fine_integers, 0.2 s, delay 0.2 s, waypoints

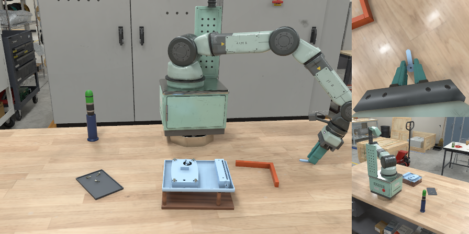R 265 415 18, -17 -39 -91, -92 38 1, 21. Camera 1257 -218 573, -93 11 -35, 11 99 1
26476,41451,1841,15324,-22911,3339,2076

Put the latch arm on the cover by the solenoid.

27051,39668,4673,15161,-23001,3283,0
